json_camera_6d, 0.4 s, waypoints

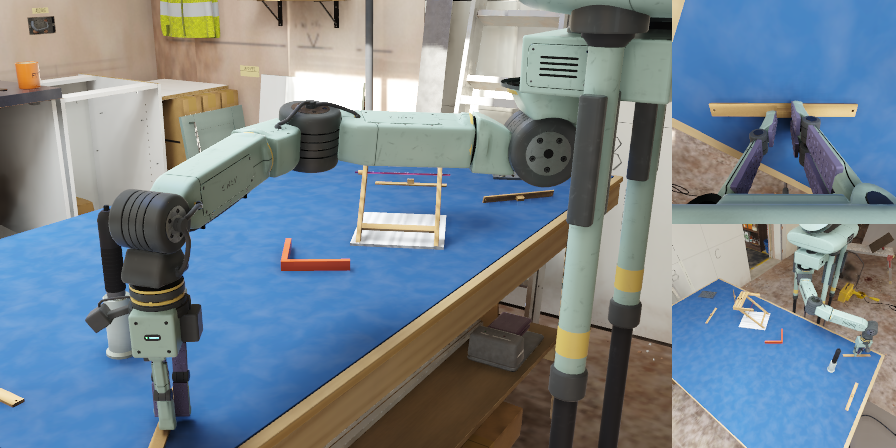R -206 229 915, 1 95 32, -1 -32 95, 17. Base. Camera 529, -1 -95 -32
{"arm": {"position": [-0.206, 0.229, 0.915], "rotation": [-1.000, 0.015, -0.001, -0.005, -0.324, 0.946], "gripper": 0.017}, "base": [0.000, 0.000, 0.000]}

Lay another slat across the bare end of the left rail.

{"arm": {"position": [-0.206, 0.214, 0.913], "rotation": [-1.000, 0.017, 0.000, -0.006, -0.324, 0.946], "gripper": 0.011}, "base": [-0.001, -0.001, 0.000]}
